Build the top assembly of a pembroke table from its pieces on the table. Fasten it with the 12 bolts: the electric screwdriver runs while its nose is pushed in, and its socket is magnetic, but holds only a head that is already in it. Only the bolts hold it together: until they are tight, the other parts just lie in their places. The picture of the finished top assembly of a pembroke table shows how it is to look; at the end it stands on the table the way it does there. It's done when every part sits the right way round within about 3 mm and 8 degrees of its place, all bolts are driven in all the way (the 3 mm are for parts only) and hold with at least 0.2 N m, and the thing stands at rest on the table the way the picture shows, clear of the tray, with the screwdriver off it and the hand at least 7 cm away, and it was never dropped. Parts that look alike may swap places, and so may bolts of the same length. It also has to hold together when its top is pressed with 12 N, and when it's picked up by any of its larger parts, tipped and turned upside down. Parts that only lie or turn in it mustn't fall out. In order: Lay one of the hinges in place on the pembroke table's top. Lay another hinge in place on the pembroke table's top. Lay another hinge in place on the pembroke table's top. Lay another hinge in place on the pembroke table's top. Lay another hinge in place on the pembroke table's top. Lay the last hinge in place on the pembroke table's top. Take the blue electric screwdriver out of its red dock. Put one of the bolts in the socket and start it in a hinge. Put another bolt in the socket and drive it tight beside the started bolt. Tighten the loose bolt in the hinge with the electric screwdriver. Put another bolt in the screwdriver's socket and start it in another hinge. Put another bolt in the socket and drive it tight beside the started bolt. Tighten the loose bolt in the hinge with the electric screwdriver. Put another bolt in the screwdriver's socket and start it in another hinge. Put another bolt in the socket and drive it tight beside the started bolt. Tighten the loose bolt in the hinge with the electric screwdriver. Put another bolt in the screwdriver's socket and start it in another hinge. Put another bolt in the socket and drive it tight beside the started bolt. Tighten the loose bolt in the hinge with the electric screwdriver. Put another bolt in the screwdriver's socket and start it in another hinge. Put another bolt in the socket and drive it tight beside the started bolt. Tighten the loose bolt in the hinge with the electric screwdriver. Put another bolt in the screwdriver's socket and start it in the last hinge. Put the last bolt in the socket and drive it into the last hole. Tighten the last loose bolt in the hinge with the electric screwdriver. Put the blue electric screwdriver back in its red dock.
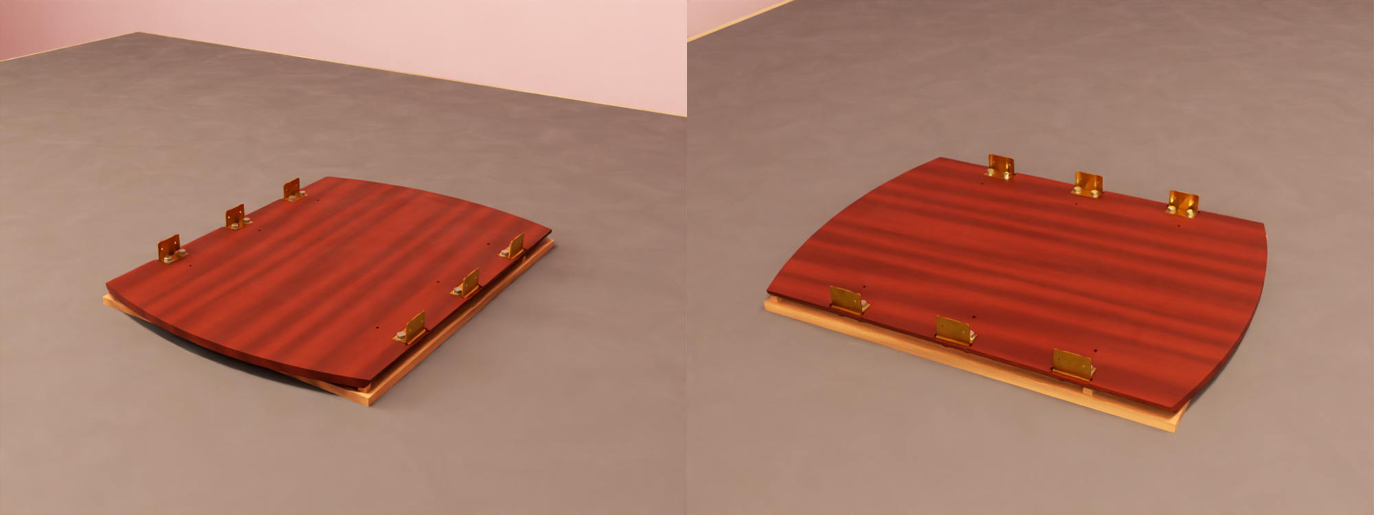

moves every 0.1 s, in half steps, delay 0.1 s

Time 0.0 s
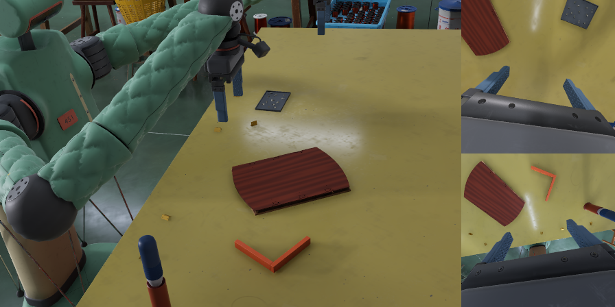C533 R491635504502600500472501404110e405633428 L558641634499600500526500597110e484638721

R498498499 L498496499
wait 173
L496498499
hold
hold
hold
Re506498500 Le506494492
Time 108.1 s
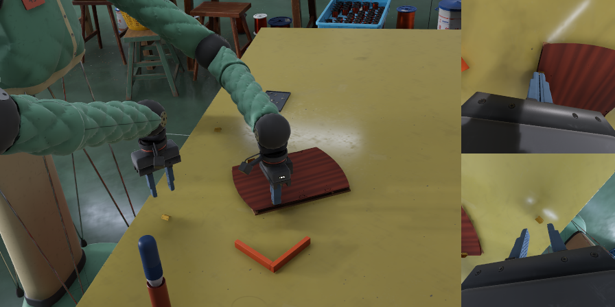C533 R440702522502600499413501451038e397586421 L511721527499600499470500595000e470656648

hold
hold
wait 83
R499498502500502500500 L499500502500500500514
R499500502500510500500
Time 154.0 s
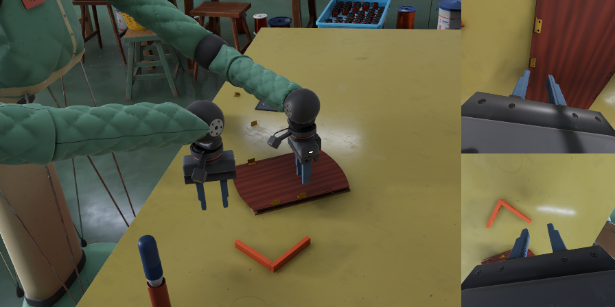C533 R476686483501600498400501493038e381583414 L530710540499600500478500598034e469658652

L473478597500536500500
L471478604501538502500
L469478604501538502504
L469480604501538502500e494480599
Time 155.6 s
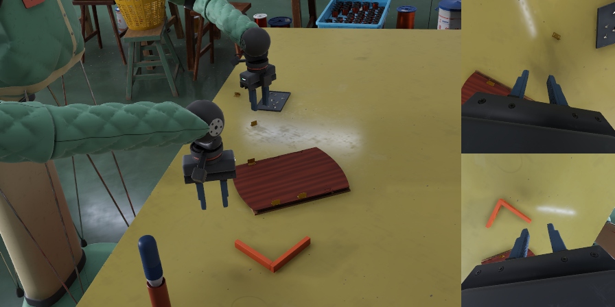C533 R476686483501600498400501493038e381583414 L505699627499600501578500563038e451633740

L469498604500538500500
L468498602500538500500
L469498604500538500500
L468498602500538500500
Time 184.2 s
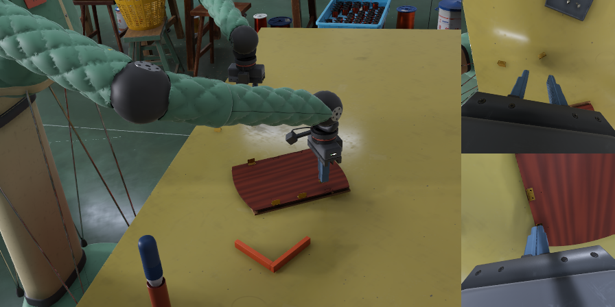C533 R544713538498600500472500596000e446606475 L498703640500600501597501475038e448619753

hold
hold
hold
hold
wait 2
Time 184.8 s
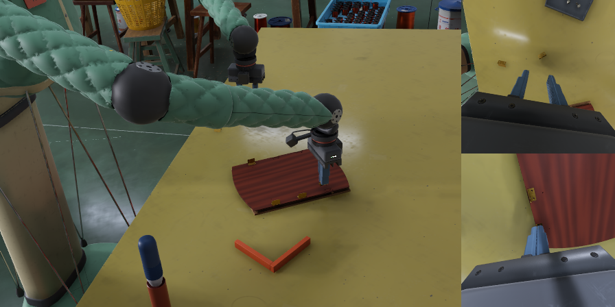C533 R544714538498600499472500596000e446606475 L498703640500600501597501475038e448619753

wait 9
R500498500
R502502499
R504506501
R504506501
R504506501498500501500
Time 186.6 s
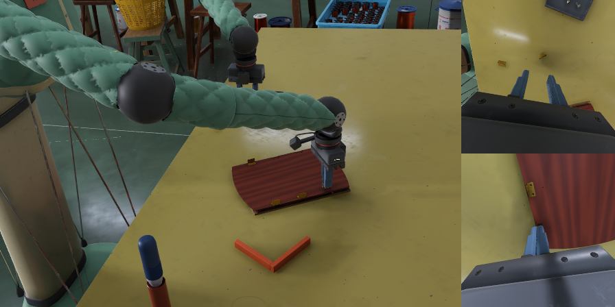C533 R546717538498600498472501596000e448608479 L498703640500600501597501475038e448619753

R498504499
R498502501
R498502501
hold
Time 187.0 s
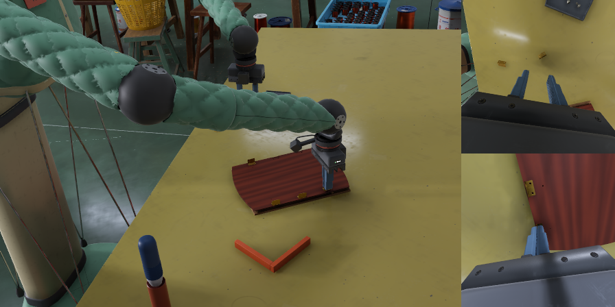C533 R546719538499600498472501596000e448609480 L498703640500600501597501475038e448619753

R498500499
R498500499
R498500499
R498496499
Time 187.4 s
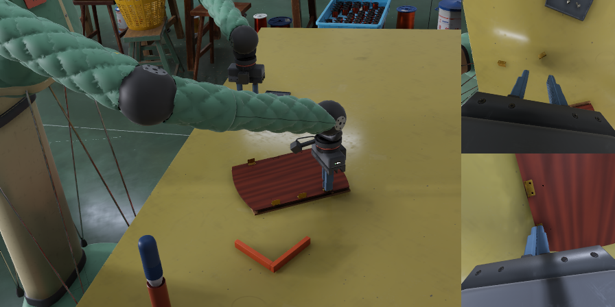C533 R547720538499600498472501596000e448610480 L498703640500600501597501475038e448619753

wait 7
R498498499
R498500501
hold
R501500502
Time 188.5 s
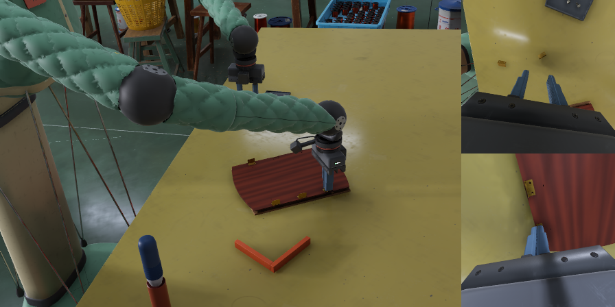C533 R547720538499600498472501596000e448610480 L498703640500600501597501475038e448619753

R502500499
R501500498
R497498497
R495498495
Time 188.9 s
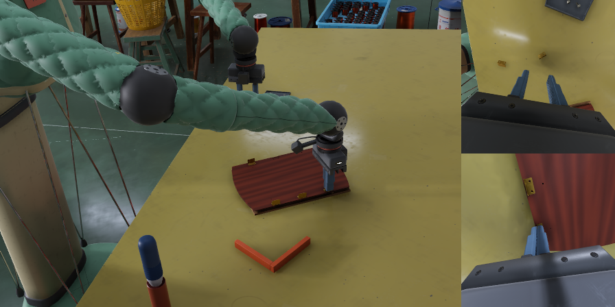C533 R547720538498600498472501596000e448610481 L498703640500600501597501475038e448619753

R495498497
R496498499
hold
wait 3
Re500530521
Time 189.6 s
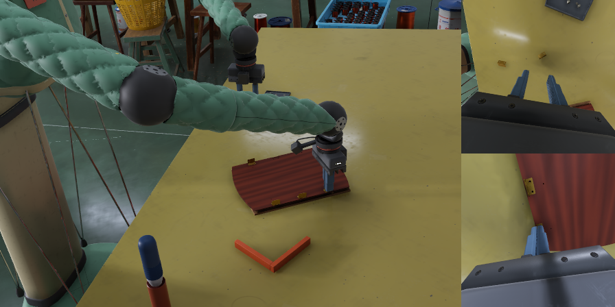C533 R547720538499600498472501596000e448610480 L498703640500600501597501475038e448619753

hold
hold
R496498499
hold
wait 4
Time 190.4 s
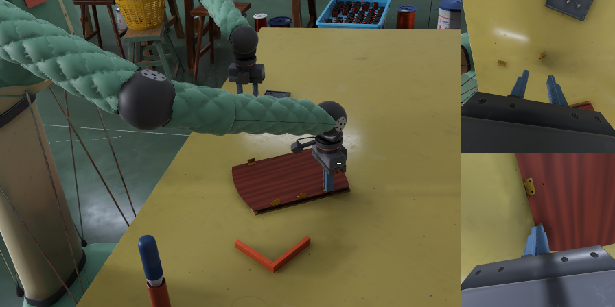C533 R547720538499600498472501596000e447612480 L498703640500600501597501475038e448619753

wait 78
R498498499500500500514 L498496499500500500479
L498498501499506498500
L501502502498516499475
L504508505497534497500
L507514509494552493500
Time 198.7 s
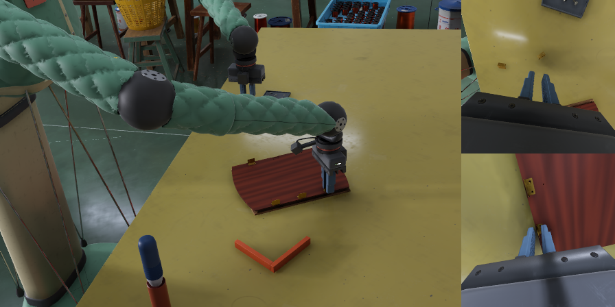C533 R547721538499600498472501596014e447613481 L498703641500600499594500467013e448619753

R498492499 L506524513493564491500
R498486499 L506534513493570491500
R498480499 L507538510493566491500
R496480499500500500516 L507538509493554491500
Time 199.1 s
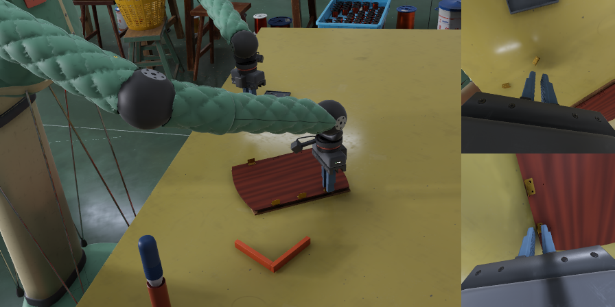C533 R547719538499600498472501596014e447612480 L501710643504600493568492427013e446617755

R493478498 L504528505496532493500
R489474497 L499520502499516496500
R486468494 L496510501
R484468496
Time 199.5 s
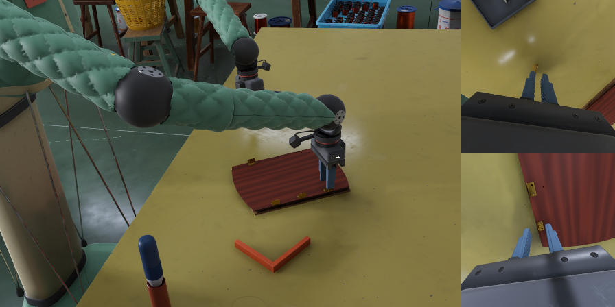C533 R546715538499600498472502596030e446609477 L502716644506599490550488414013e445617756

R486476495 L498498499500500500500
R491488498
hold
hold
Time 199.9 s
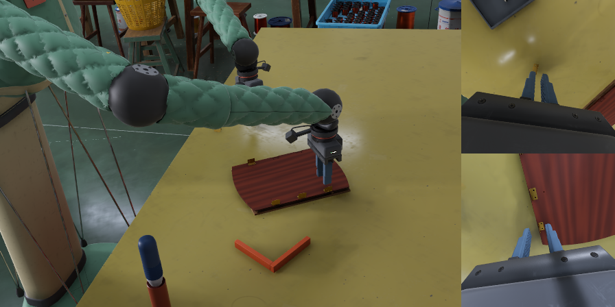C533 R544711537499600498472502596030e445607474 L502717644506599490550488414013e445618756

hold
hold
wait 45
L498498501
L498502501
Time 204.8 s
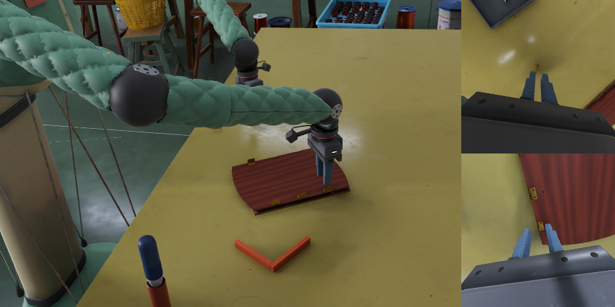C533 R544711537499600498472501596030e445607474 L502717644506599490550488414013e445618756

L498508501
L496514499
L496520499
L498524499500498500500
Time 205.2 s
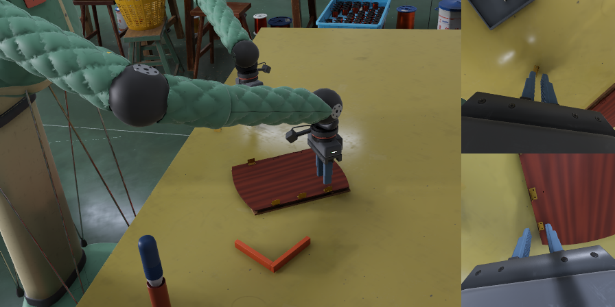C533 R544711537499600498472501596030e445607474 L502719644506599490550488414013e445618756

L499520498
L499514498
L499508498501500498487
hold
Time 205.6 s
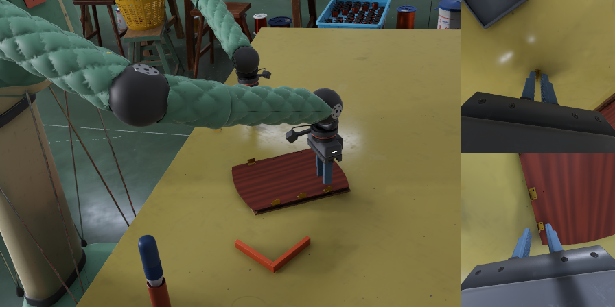C533 R544711537499600498472501596030e445607474 L502724644506599490551488415013e445621754

L498498501500500500500
hold
hold
hold
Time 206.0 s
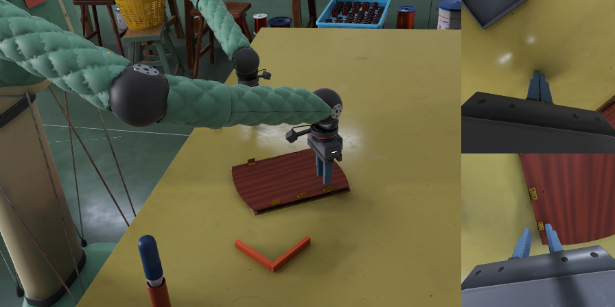C533 R544711537499600498472501596030e445607474 L502724644506599490551488415000e445621754

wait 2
L498494499
L498488499
L499480496500498500500
L500472492500490500500
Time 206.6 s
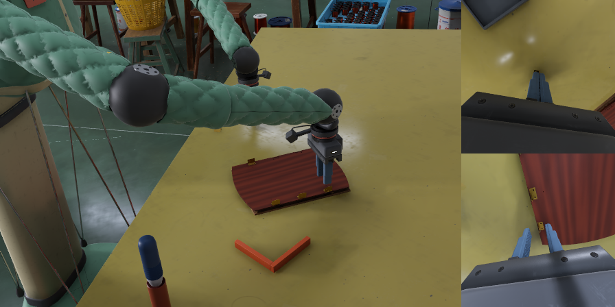C533 R544711538499600498472501596030e445607474 L502723644506599490551488415000e445621755

L502464483501478502500
L507458471499462504500
L511458458500444506500e528518467
L514464446498426509500
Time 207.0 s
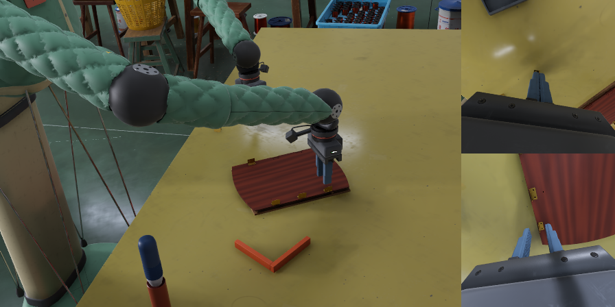C533 R544711537499600498472501596030e445607474 L503716640506599491568489428000e446621754

L515468436498412509500
L517474433498406509500
L517478435500406508500
L517482435500406508500
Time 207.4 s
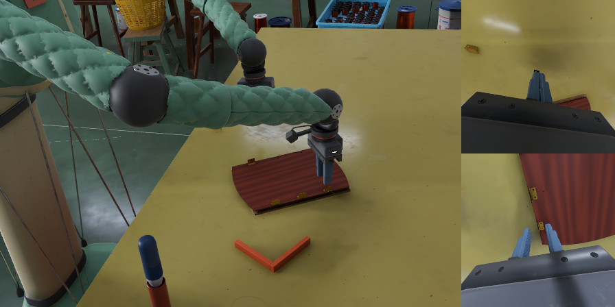C533 R544711537499600498472501596030e445607474 L507710627504600493598495484000e451628745

L516484431500404508500e530552427
L516488431500404508500
L517492433502406506500
L517496433501406504500
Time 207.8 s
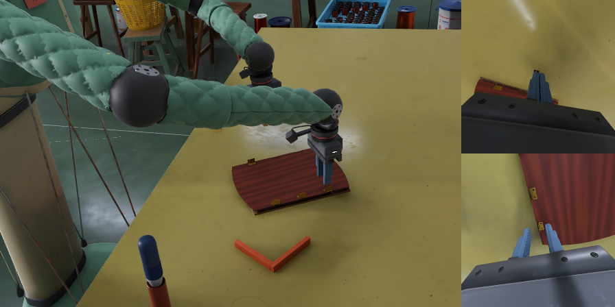C533 R544711537499600498472501596030e445607474 L510708613502600496586501551000e456638731

L516498431501404504500
L517502433501402504500
L515506436501406504500e509552412
L516512437503410503500
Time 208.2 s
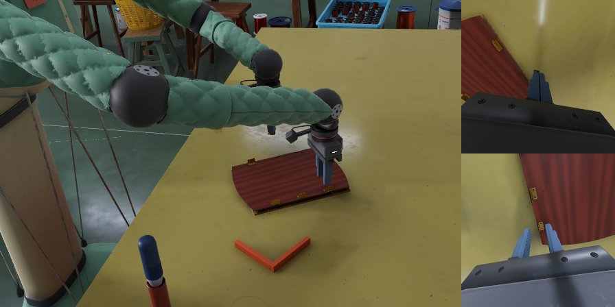C533 R544711537499600498472501596030e445607474 L514709598500600498532502595000e458650715

L516514444502420501500
L510520454502434499500
L508520469502452499500
L503514482500476500500
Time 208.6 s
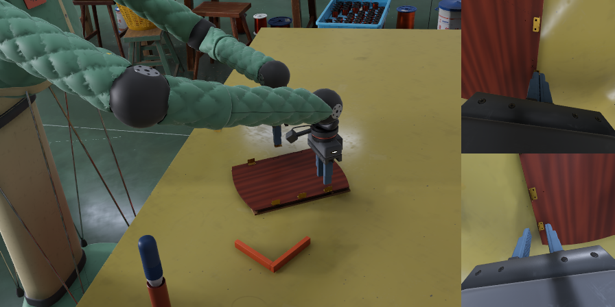C533 R544711537499600498472501596030e445607474 L517713587499600499478500598000e457660700

L500510492500490500500
hold
hold
L498498499499500498500
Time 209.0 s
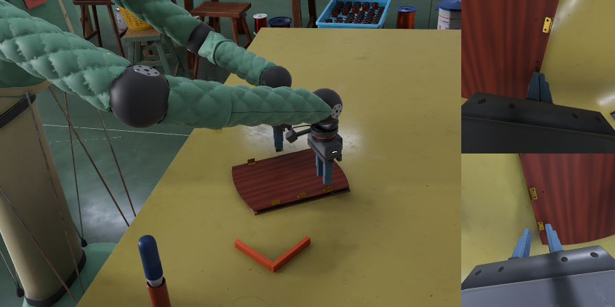C533 R544711538499600498472501596030e445607474 L518715586499600500470500596000e457663697

hold
hold
L498496499
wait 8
L496498499
L493500498
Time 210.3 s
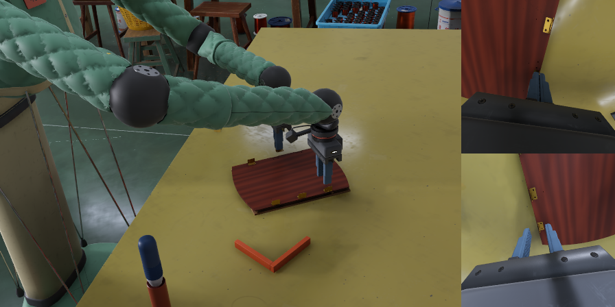C533 R544711537499600498472501596030e445607474 L517715585500600499470501596000e456663697

L491504498
L491506498
L491506498
L489506497501500502500
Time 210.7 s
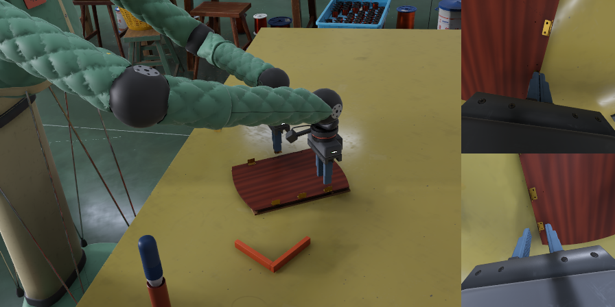C533 R544711537499600498472501596030e445607474 L516717585499600499470501596000e456663697

L491506496
L493506498
L496506499
L498506499
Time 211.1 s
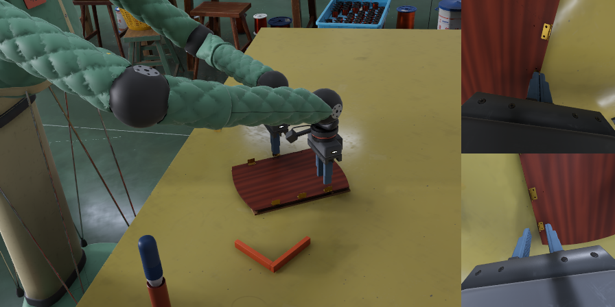C533 R544711537499600498472501596030e445607474 L515719585498600500470500596000e455664697

L498504499
hold
L498500499
L499500498
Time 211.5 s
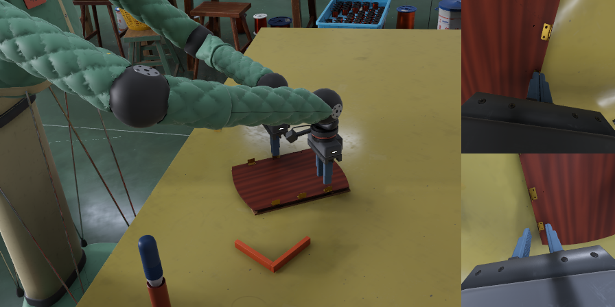C533 R544711537499600498472501596030e445607474 L515720585499600500470500596000e454665697

L499500498
L498500499
L498500499e508496492
L498496499e505500488
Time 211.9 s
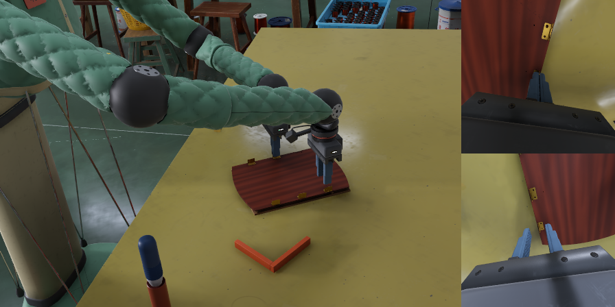C533 R544711537499600498472501596030e445607474 L515720585499600499470500596000e454665696

hold
hold
hold
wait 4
L496498499
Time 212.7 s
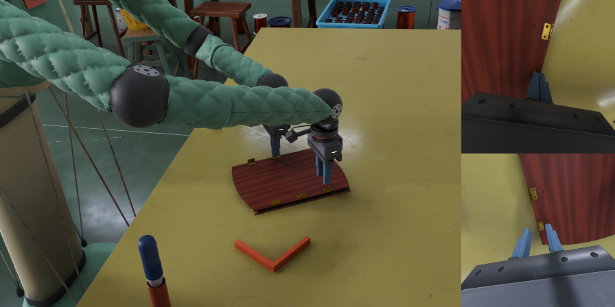C533 R544711537499600498472501596030e445607474 L515720585499600499470500596000e454665696

L495500497
L493500496
L493502496
L493500498
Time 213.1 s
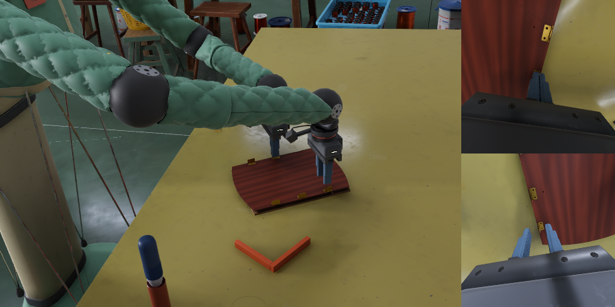C533 R544711537499600498472501596030e445607474 L514721585499600500470500596000e454665696

L494498502
L496500501
L499500502
L500500500
hold
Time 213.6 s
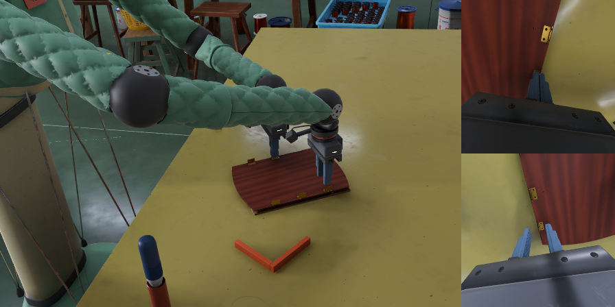C533 R544711537499600498472501596030e445607474 L514721585499600499470500596000e454665697

L498500499
hold
hold
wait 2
Le470540467
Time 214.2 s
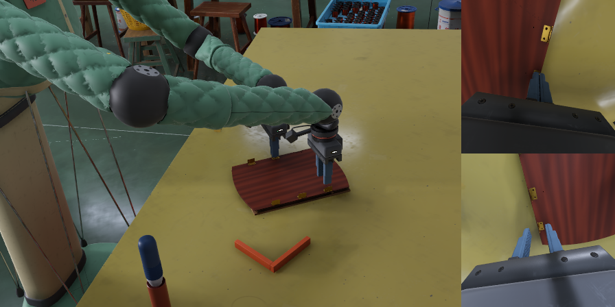C533 R544711538499600498472501596030e445607474 L514721585498600499470500596000e454665696

hold
hold
L498500501
L499500502
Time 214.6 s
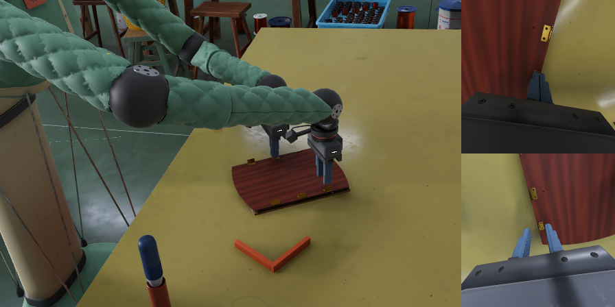C533 R544711537499600498472501596030e445607474 L514721585499600499470500596000e450670694

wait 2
L496500501
hold
L494500502
L496500501
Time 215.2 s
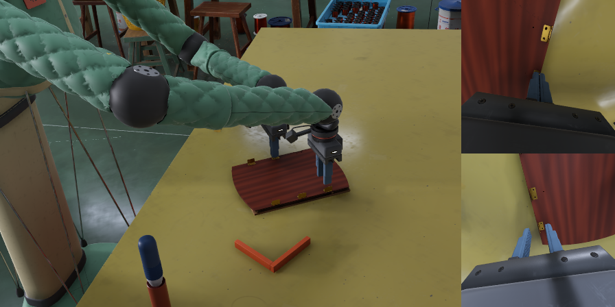C533 R544711537499600498472501596030e445607474 L514721585499600499470500596000e449670694

L498500501
hold
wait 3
Le474532466
hold
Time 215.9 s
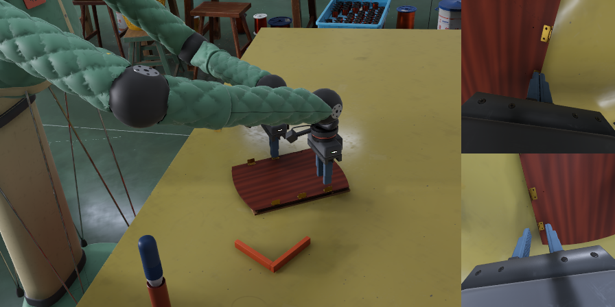C533 R544711537499600498472501596030e445607474 L514721585499600499470500596000e449670694

hold
hold
hold
hold
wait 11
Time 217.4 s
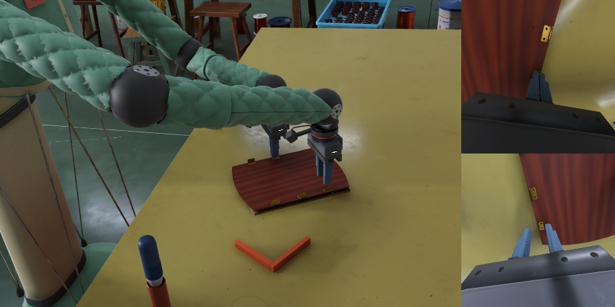C533 R544711537499600498472501596030e445607474 L514721585499600499470500595000e445674691

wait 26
L496500499500500500514
hold
hold
hold
hold
hold
hold
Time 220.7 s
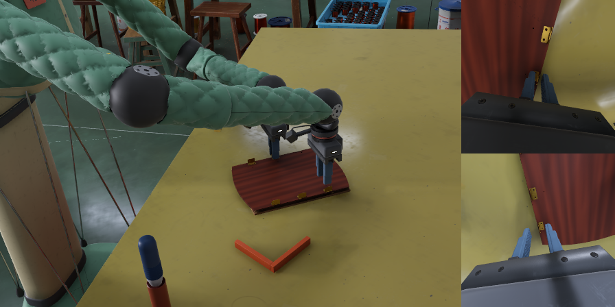C533 R544711537499600498472501596030e445607474 L514721585499600499470500595014e445674691

L500492500
L500484500
L498480501
L498480499502500499516
L502478499
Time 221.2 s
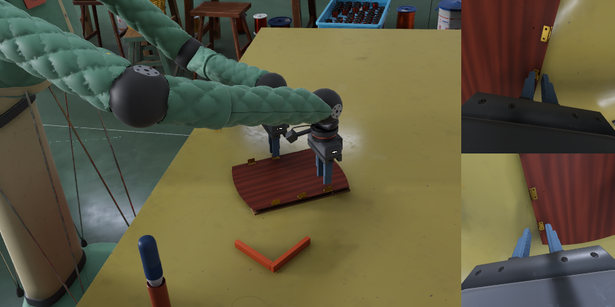C533 R544711537499600498472501596030e445607474 L514719585499600499470500595014e446674691

L506472500
L511468503
L511470501
L506478500
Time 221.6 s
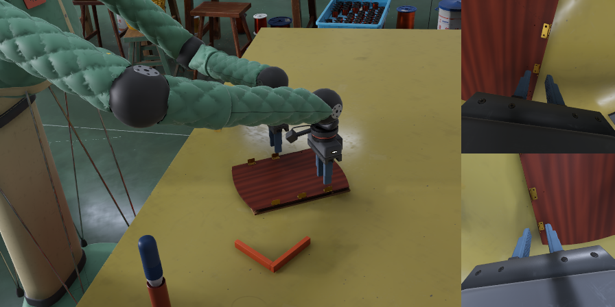C533 R544711537499600498472501596030e445607474 L516714585499600500470500595030e448672691

L502490499
hold
hold
hold
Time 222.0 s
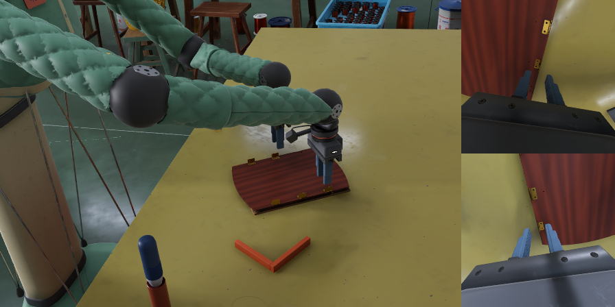C533 R544711537499600498472501596030e445607474 L517712586499600500470500595030e449672691

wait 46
L494496502500500500505
L489492511500494500500
L477488523500488500500
L463484539500480500500
L449482556500472500500
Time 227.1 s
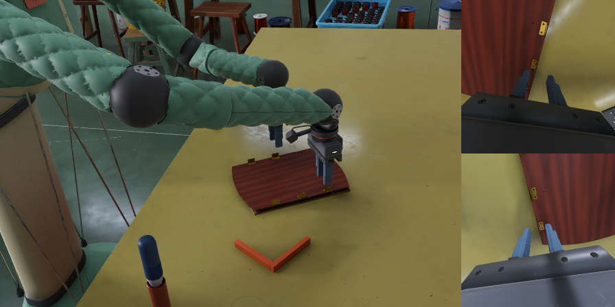C533 R544711537499600498472501596030e445607474 L515711588499600500466500594035e447672693

L437482571500462500500
L431484579500458500500e441514564
L428488584500456500506
L429494582500458500500
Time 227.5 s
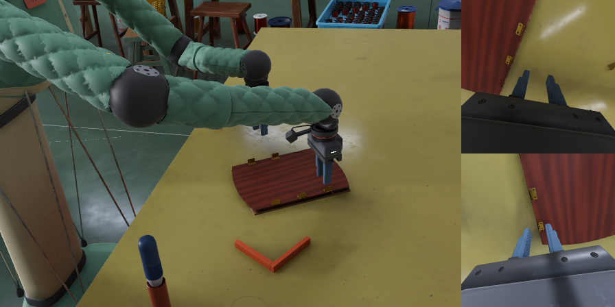C533 R544711538499600498472501596030e445607474 L503708602499600499443500582035e435676707

L427502580502458499500
L429510580502458501497
L429516580501458502500
L430522577500458500500e415498559
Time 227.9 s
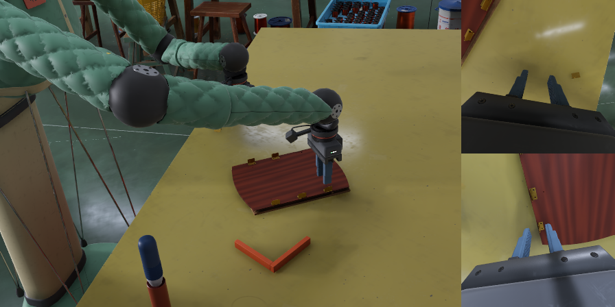C533 R544711537499600498472501596030e445607474 L488708620500600499421500561041e417678722

L435528574502462499500
L442532568502466499500
L455532554500472500500
L466530536501480502500
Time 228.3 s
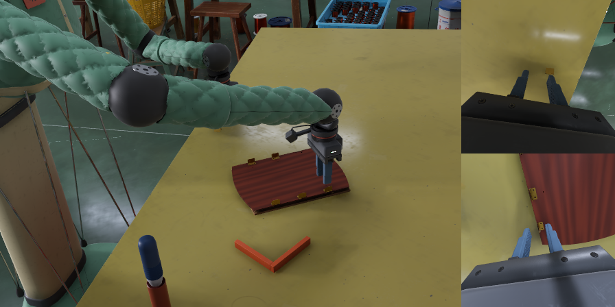C533 R544711538499600498472501596030e445607474 L475714636500600499407500536038e397676735

L480522518502490499500
L490514507502496499500
L496504501
hold
